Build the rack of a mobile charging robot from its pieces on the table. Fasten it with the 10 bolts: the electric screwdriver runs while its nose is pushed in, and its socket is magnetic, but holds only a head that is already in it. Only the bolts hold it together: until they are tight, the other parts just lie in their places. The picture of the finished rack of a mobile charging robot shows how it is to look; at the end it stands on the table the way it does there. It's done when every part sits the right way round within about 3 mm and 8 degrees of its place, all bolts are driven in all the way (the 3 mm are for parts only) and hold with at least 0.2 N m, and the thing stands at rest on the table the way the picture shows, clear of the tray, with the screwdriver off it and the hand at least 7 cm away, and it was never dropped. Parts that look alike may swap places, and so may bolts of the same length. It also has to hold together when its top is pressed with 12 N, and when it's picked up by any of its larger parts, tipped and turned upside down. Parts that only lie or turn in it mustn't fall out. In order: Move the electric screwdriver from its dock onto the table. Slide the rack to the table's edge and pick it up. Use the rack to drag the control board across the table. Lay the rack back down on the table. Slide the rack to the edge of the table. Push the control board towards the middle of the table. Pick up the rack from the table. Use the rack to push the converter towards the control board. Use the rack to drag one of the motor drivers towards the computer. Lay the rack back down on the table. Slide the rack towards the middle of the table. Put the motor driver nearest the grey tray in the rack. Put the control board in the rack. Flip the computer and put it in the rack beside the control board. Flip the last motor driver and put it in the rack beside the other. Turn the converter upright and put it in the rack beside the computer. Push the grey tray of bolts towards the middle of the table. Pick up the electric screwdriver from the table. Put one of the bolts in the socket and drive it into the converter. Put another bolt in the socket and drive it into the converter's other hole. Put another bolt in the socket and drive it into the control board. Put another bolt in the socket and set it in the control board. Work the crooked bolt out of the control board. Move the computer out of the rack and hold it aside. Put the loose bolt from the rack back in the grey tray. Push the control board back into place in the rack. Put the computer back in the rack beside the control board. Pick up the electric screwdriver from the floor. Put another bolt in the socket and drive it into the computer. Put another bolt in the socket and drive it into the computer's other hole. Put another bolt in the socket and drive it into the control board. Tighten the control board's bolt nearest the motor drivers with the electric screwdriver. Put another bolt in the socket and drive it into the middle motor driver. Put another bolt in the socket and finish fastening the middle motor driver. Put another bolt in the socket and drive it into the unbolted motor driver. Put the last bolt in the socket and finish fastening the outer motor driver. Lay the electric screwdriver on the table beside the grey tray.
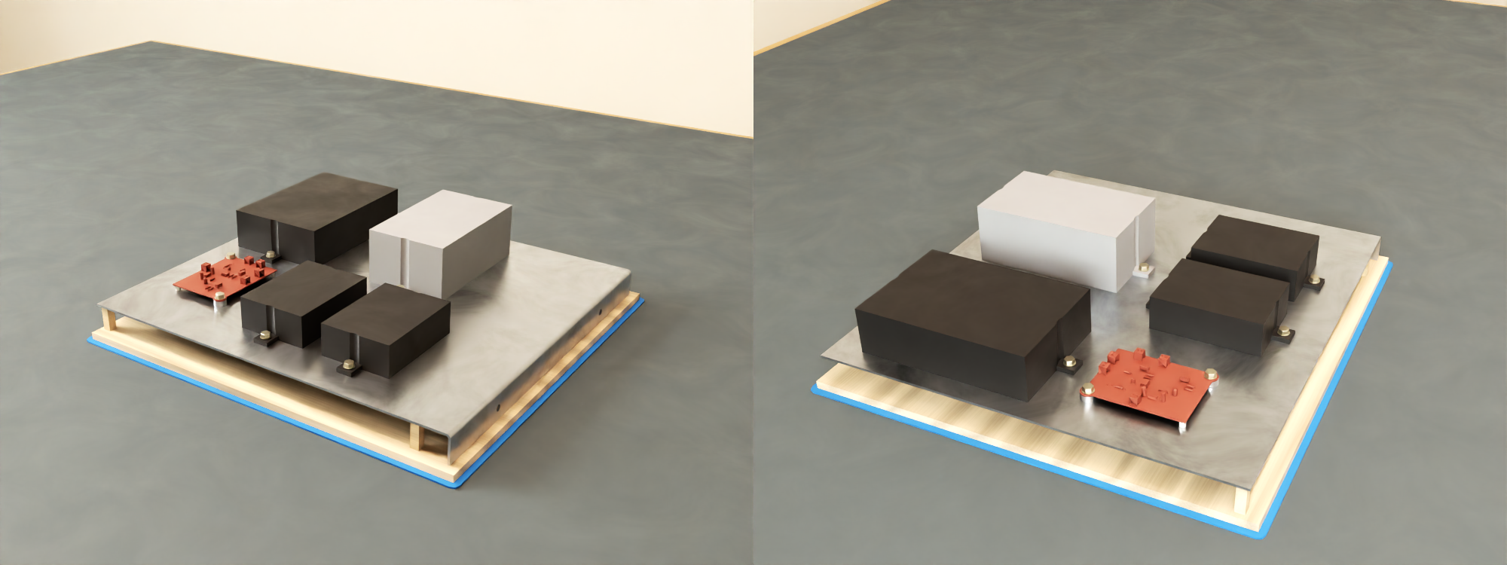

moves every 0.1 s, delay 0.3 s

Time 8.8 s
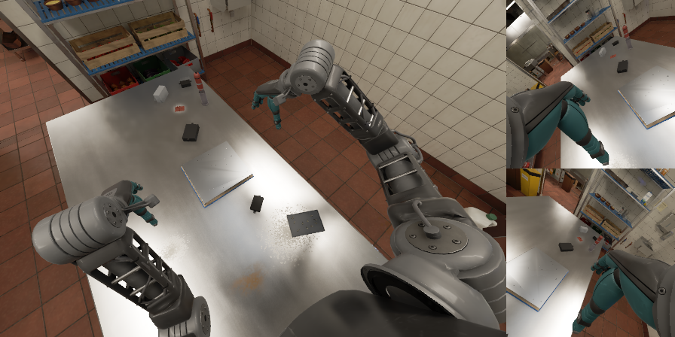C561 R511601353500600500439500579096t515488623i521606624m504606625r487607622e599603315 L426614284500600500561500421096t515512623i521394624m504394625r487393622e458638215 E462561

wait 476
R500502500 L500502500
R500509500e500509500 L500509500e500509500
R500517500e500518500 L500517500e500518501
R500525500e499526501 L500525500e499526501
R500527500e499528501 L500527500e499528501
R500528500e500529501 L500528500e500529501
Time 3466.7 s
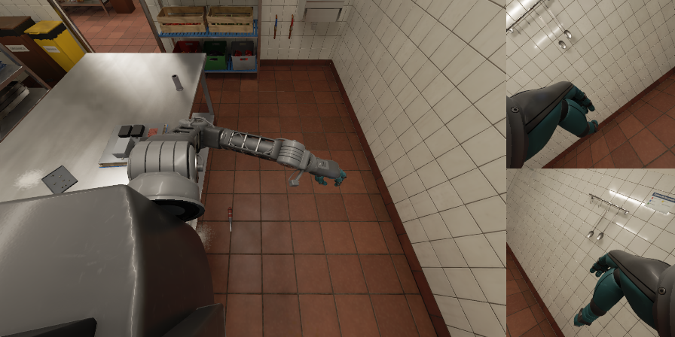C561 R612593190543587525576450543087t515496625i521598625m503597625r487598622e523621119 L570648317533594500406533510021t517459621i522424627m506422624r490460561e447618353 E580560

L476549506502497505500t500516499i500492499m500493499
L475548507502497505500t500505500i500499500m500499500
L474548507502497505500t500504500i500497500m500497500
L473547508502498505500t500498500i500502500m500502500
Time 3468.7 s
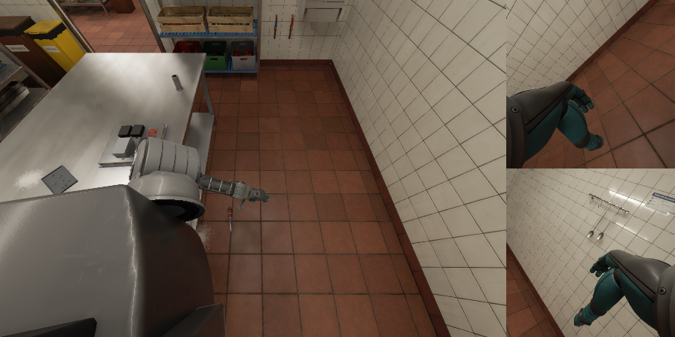C560 R613592190543587525575450543087t515496625i521598625m503597625r487598622e524620118 L507739332495599516400496492057t515489624i524417625m506418625r490460566e418629321 E580560

L457533507502497505500
L458533508502497506500t500497500i500502500m500501500
L459533508502497506500t500499500i500501500
L459533507502498505500t500497500i500501500m500501500
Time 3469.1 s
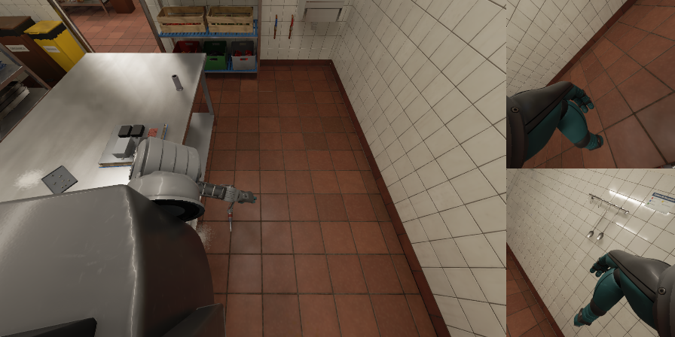C561 R612593190543587525576450543087t515496625i521598625m503597625r487598622e523621119 L488754336487597518401489488055t515489624i523418625m506418625r490460566e416633315 E580560

L458533507502498505500t499500500
L459532507502497505500
L465528507502497505500t500501500
L474521504501498504500
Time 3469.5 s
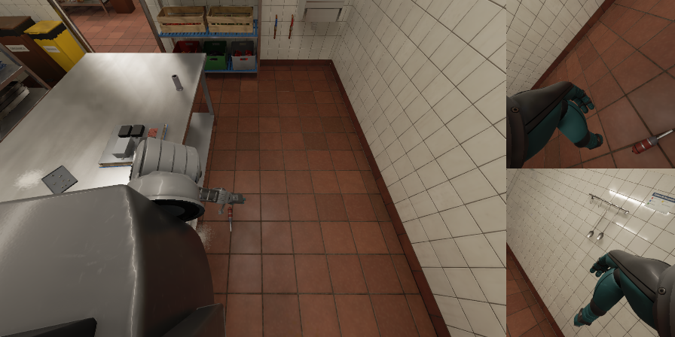C561 R612593190543587525576450543087t515496625i521598625m503597625r487598622e523621119 L471767340479596520403482484053t515487624i523419625m506419625r490460566e420637309 E580560

L484513502
L491507501
hold
hold
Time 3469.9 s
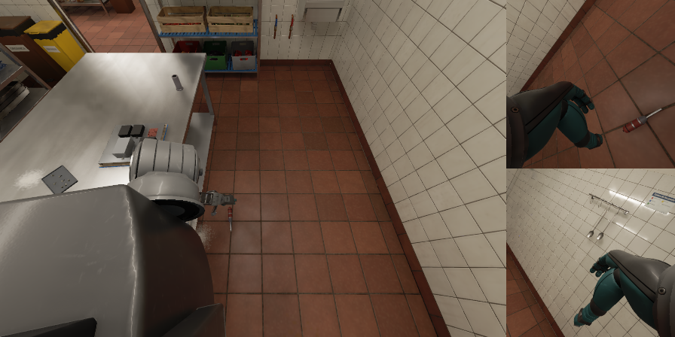C560 R613592190543587525575450543087t515496625i521598625m503597625r487598622e524620118 L456778341472594521405476480052t515487624i523419625m506419625r490460566e430642303 E580560

L500500500500500501500
hold
hold
L500499501
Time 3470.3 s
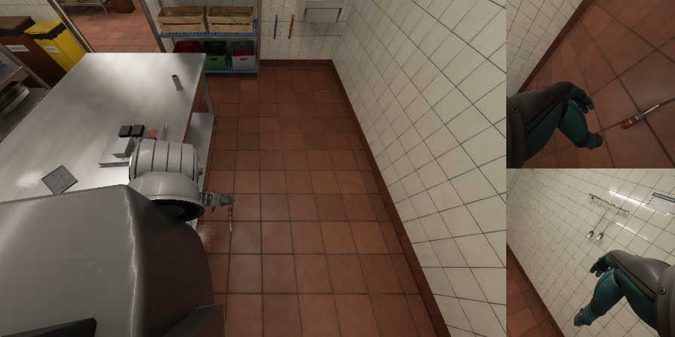C560 R613592190543587525575450543087t515496625i521598625m503597625r487598622e524620118 L454780341472594521405476480052t515487624i523419625m506419625r490460566e433643303 E580560

hold
hold
hold
hold
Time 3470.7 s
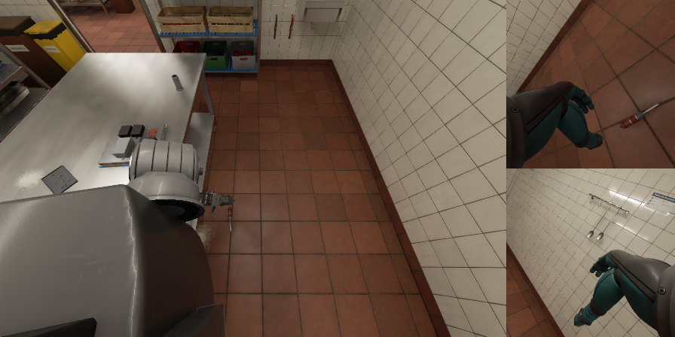C560 R613592190543587525575450543087t515496625i521598625m503597625r487598622e524620118 L454779342471593521405475480052t515487624i523419625m506419625r490460566e432643303 E580560

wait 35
R500501500 L500501500
R500504500 L500504500e501505498
R500509500e500509500 L500509500e500510498
R500513500e501514500 L500514499e499514499
R500517500e501518500 L500518500e499518500
R500521500e501522500 L500522500e499522500
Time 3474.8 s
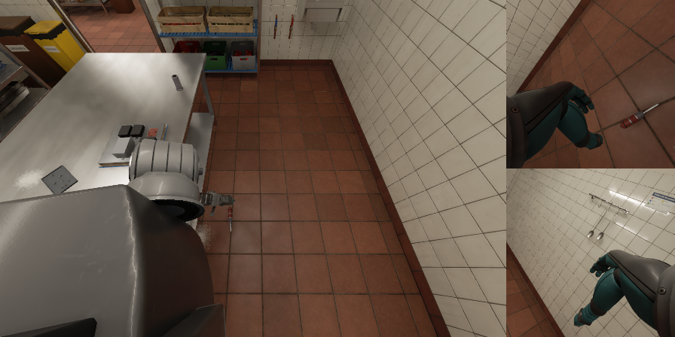C560 R613593190543587525575450543087t515496625i521598625m503597625r487598622e524620118 L454780342471593521405475480052t515487624i523419625m506419625r490460566e433644303 E580560

R500526500e500526500 L501525500e499526500
R500529500e500530500 L500529500e498529500
R500532500e501533500 L500532500e497533500
R500535500e502536499 L500536501e494537499
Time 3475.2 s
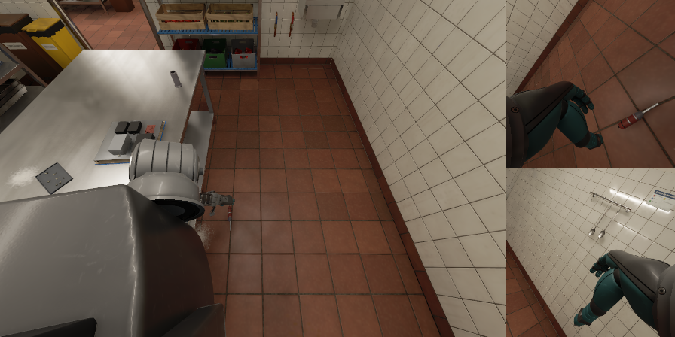C560 R609596191543587525575450543087t515496625i521598625m503597625r487598622e520623119 L450783343471593521405475480052t515487624i523419625m506419625r490460566e429647305 E580560

R500537500e504540498 L500539501e489541498
R500539500e507543496 L501542501500500499500e482546497
R500540500e510546495 L501546501e474550496
R499540499e513549493 L500549502e466555495
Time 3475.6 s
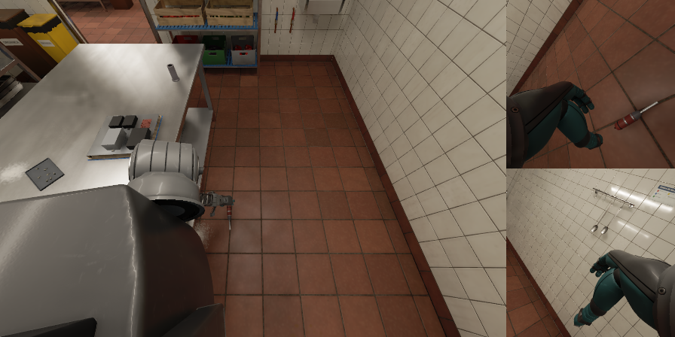C560 R614600191543587525575450543087t515496625i521598625m503597625r487598622e524626119 L454786342470593521405474480052t515487624i523419625m506419625r490460566e438649304 E580560

R499540500e517551491 L500553504e459559494
R499539500e520553489 L499557505e455564494
R499539499e524554487 L497562508e461570498
R499536499e529557484 L496572511e468579501
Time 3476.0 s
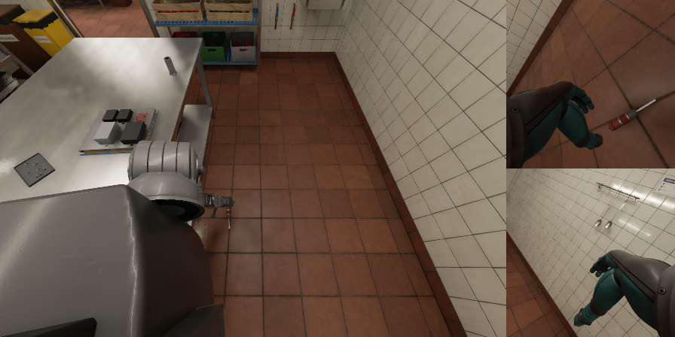C560 R612603193542587525576451543087t515496625i521598625m503597625r487598622e518628124 L452786343468592522406472479052t515487624i523419625m506419625r490460566e442648307 E580560

R499536500e536564480 L498586512e469593501
R499532499e545570477 L498598511e468605501
R498529498e552574473 L497608510e467615501
R497524498e558578471 L497616510e467623501
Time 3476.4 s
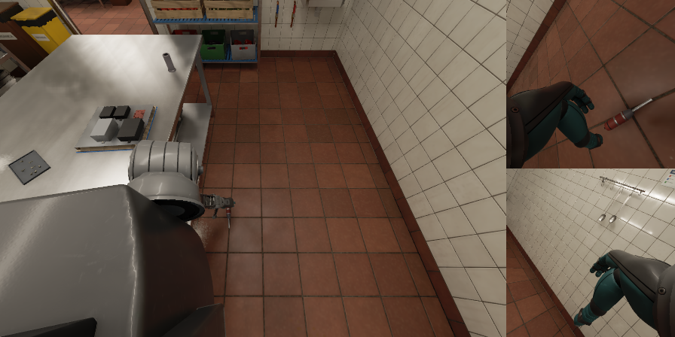C560 R610613191542588524576452543087t515496625i521598625m503597625r487598622e510631124 L451783340466592521407470478052t515487624i523419625m506419625r490460566e438645304 E580560

R497520499e562581468 L497622510e467629501
R497516499e567583466 L497626511e467634501
R497512499e570583465 L497629510e467636501
Re572582464 L497630510e467637501
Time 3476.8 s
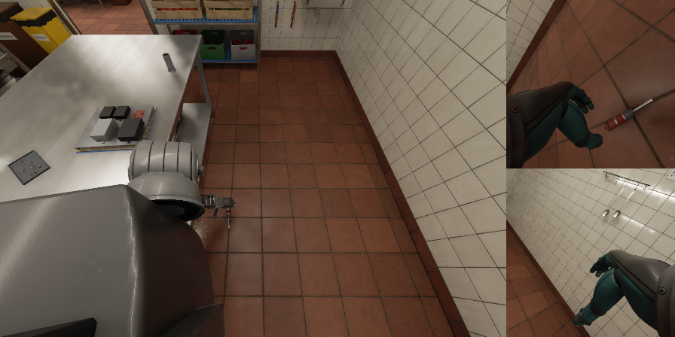C560 R610624191541588524576453544087t515496625i521598625m503597625r487598622e504635127 L451783340466592521407470478052t515487624i523419625m506419625r490460566e438645304 E580560

Re573581463 Le467637501
Re574581463 Le467637501
Re574581463 Le467637501
Re574581463 Le467637501
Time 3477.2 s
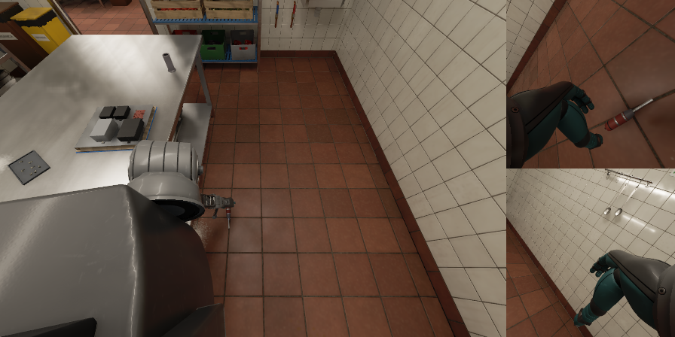C560 R611625193540588524576453545087t515496625i521598625m503597625r487598622e504633128 L450780339465592521407470477052t515487624i523419625m506419625r490460566e437642303 E580560

Re574581463 Le467637501
Re574581463 Le467637501
Re574581463 Le467637501
Re574581463 Le467637501
Re574581463 Le467637501
Re574581463 Le467637501
Re574581463 Le467637501
Re574581463 Le467637501
Re574581463 Le467637501
Re574581463 Le467637501
Re574581463 Le467637501
Re574581463 Le467637501
Re574581463 Le467637501
Re574581463 Le467637501
Re574581463 Le467637501
Re574581463 Le467637501
Re574581463 Le467637501
Re574581463 Le467637501
Re574581463 Le467637501
Re574581463 Le467637501
Re574581463 Le467637501
Re574581463 Le467637501
Re574581463 Le467637501
Re574581463 Le467637501
Re574581463 Le467637501
Re574581463 Le467637501
Re574581463 Le466637501
Re574581463 Le466637501
Re574581463 Le466637501
Re574581463 Le466637501
Re574581463 Le466637501
Re574581463 Le466637501
Re574581463 Le466637501
Re574581463 Le466637501
Re574581463 Le466637501
Re574581463 Le466637501
Re574581463 Le466637501
Re574581463 Le466637501
Re574581463 Le466637501
Re574581463 Le466637501
R496504498e574583463 L497631510e466639501
R496510498e574589463 L497638510e466645501
R496519498e574599463 L497647510e466654501
R496526498e576609462 L497658510e466665501
R496529498e579617460 L497669511e466676501
R496526498e584623458 L497677510e466684501
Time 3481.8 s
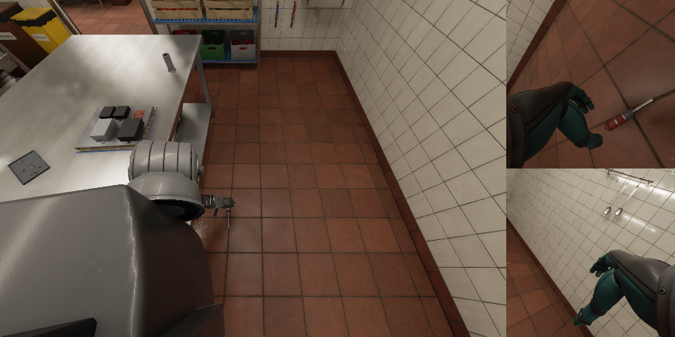C560 R610630191540588523577453544087t515496625i521598625m503597625r487598622e502636128 L451783340466592521407470478052t515487624i523419625m506419625r490460566e438645304 E580560

R495519497e588625456 L497681510e466688501
Re591624455 Le467689501
Re594622454 Le467689501
Re595622454 Le467689501
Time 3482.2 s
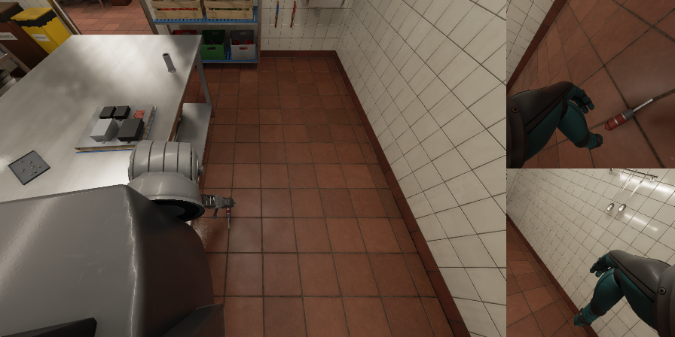C560 R611637193539589524576454546087t515496625i521598625m503597625r487598622e500635130 L450780339465592521407470477052t515487624i523419625m506419625r490460566e437642303 E580560

Re595622454 Le466689501
Re595622454 Le466689501
R495502498e595622454 Le466689501
Re595622454 Le466689501
Re595622454 Le466689501
Re594622454 Le466689501
Re594622454 Le466689501
Re594622454 Le466689501
Re594622454 Le466689501
Re594622454 Le466689501
Re594622454 Le466689501
Re594622454 Le466689501
Re594622454 Le466689501
Re594622454 Le466689501
Re594622454 Le466689501
Re594622454 Le466689501
Re594622454 Le466689501
Re594622454 Le466689501
Re594622454 Le466689501
Re594622454 Le466689501
Re594622454 Le466689501
Re594622454 Le466689501
Re594622454 Le466689501
Re594622454 Le466689501
Re594622454 Le466689501
Re594622454 Le466689501
Re594622454 Le466689501
Re594622454 Le466689501
Re594622454 Le466689501
Re594622454 Le466689501
Re594622454 Le466689501
Re594622454 Le466689501
Re594622454 Le466689501
Re594622454 Le466689501
Re594622454 Le466689501
Re594622454 Le466689501
Re594622454 Le466689501
Re594622454 Le466689501
Re594622454 Le466689501
Re594622454 Le466689501
Re594622454 Le466689501
Re594622454 Le466689501
Re594622454 Le466689501
Re594622454 Le466689501
Re594622454 Le466689501
Re594622454 Le466689501
Re594622454 Le466689501
Re594622454 Le466689501
Re594622454 Le466689501
Re594622454 Le466689501
Re594622454 Le466689501
Re594622454 Le466689501
Re594622454 Le466689501
Re594622454 Le466689501
Re594622454 Le466689501
Re594622454 Le466689501
Re594622454 Le466689501
Re594622454 Le466689501
Re594622454 Le466689501
Re594622454 Le466689501
Re594622454 Le466689501
Re594622454 Le466689501
Re594622454 Le466689501
Re594622454 Le466689501
Re594622454 Le466689501
Re594622454 Le466689501
Re594622454 Le466689501
Re594622454 Le466689501
Re594622454 Le466689501
Re594622454 Le466689501
Re594622454 Le466689501
Re594622454 Le466689501
Re594622454 Le466689501
Re594622454 Le466689501
Re594622454 Le466689501
Re594622454 Le466689501
Re594622454 Le466689501
Re594622454 Le466689501
Re594622454 Le466689501
Re594622454 Le466689501
Re594622454 Le466689501
Re594622454 Le466689501
Re594622454 Le466689501
Re594622454 Le466689501
Re594622454 Le466689501
Re594622454 Le466689501
Re594622454 Le466689501
Re594622454 Le466689501
Re594622454 Le466689501
Re594622454 Le466689501
Re594622454 Le466689501
Re594622454 Le466689501
Re594622454 Le466689501
Re594622454 Le466689501
Re594622454 Le466689501
Re594622454 Le466689501
Re594622454 Le466689501
Re594622454 Le466689501
Re594622454 Le466689501
Re594622454 Le466689501
Re594622454 Le466689501
Re594622454 Le466689501
Re594622454 Le466689501
Re594622454 Le466689501
Re594622454 Le466689501
Re594622454 Le466689501
Re594622454 Le466689501
Re594622454 Le466689501
Re594622454 Le466689501
Re594622454 Le466689501
Re594622454 Le466689501
Re594622454 Le466689501
Re594622454 Le466689501
Re594622454 Le466689501
Re594622454 Le466689501
Re594622454 Le466689501
Re594622454 Le466689501
Re594622454 Le466689501
Re594622454 Le466689501
Re594622454 Le466689501
Re594622454 Le466689501
Re594622454 Le466689501
Re594622454 Le466689501
Re594622454 Le466689501
R495500498e594620454 L497680510e466687501
R495496498e594616454 L497675510e466683501
R495489498e594609454 L497669510e466676501
R495480498e594600454 L497660510e466667501
R496475497e592590454 L497649510e466656501
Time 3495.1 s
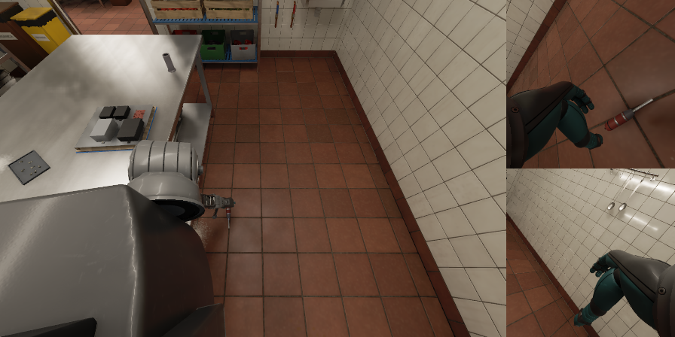C560 R611641191540589523577454545087t515496625i521598625m503597625r487598622e497638130 L451783340466592521407470478052t515487624i523419625m506419625r490460566e438645304 E580560

R496475497e588580456 L498636510e466644501
R496471498e584568458 L497622510e466630501
R495468499e579556460 L497607511e466615501
R496465499e574543463 L497592511e466599501
